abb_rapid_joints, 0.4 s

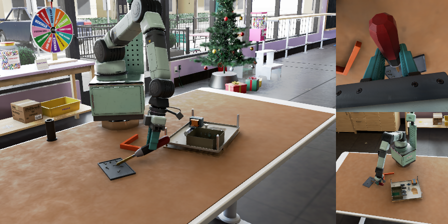R joints -37 55 -11 101 -10 26 115, 450 160 66, 10 -21 -97, 96 26 4, 31. Camera 1654 178 572, -95 4 -30, 5 100 -2
MoveAbsJ [-37.2,55.2,-11.0,100.7,-9.9,26.2,115.0], vmax, fine, tool0;
g_MoveTo 30.8;

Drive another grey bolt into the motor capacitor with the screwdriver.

MoveAbsJ [-34.6,54.4,-11.3,102.8,-10.4,24.3,112.8], vmax, fine, tool0;
g_MoveTo 0.0;
